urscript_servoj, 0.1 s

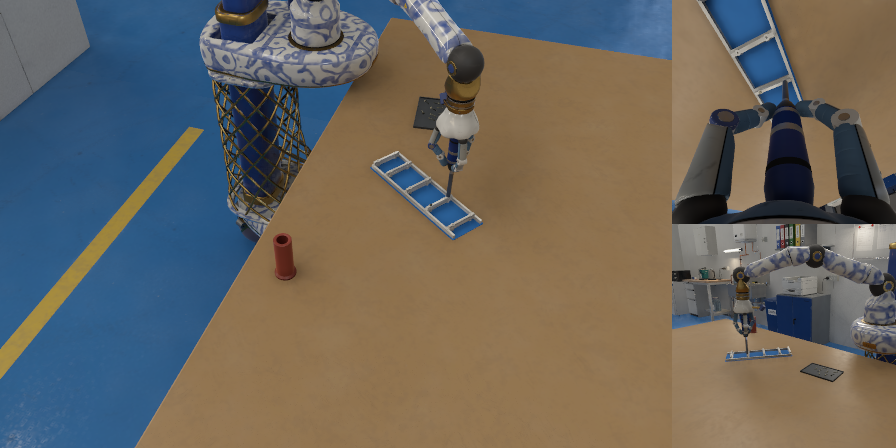R joints 39 61 -3 48 3 70 -43, 545 -410 131, 2 -1 -100, 100 2 2, 21, tips 0 -18 145, 19 12 146, -12 7 145. Torso joints 518. Base. Camera 671 -1555 1056, -24 67 -71, 94 33 -1
servoj([0.6851, 1.0588, -0.0493, 0.8391, 0.0493, 1.2203, -0.7504])
rq_move(218)
set_thumb([0.000, -0.018, 0.145])
set_index([0.019, 0.012, 0.146])
set_middle([-0.012, 0.007, 0.145])
set_torso([0.518])
set_base([0.000, 0.000, 0.0000])

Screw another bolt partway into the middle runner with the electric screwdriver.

servoj([0.6766, 1.0360, -0.0543, 0.8898, 0.0443, 1.1783, -0.7452])
rq_move(221)
set_thumb([0.000, 0.010, 0.128])
set_index([-0.015, -0.009, 0.119])
set_middle([0.021, -0.012, 0.116])
set_base([0.000, 0.000, -0.0001])
